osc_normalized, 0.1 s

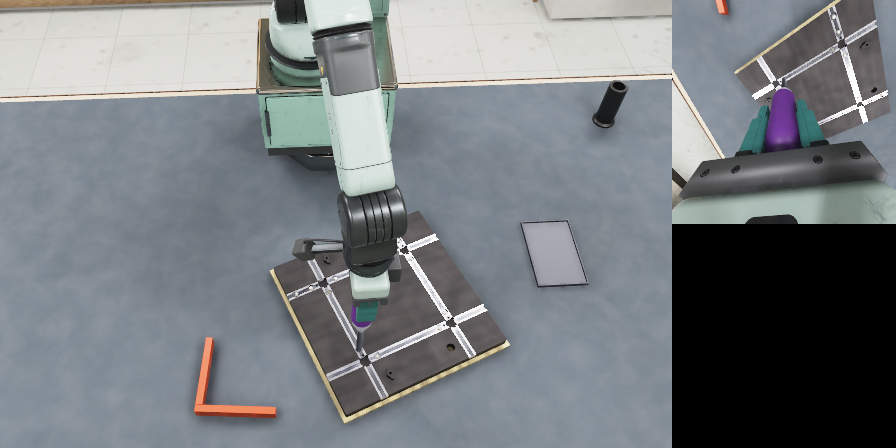R 515 37 190, -1 -1 -100, -100 -4 1, 34. Camera 1001 -31 1071, -58 3 -81, 5 100 0

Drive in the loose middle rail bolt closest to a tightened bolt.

[0.000, -0.002, 0.023, 0.000, 0.000, 0.000, 0.48]
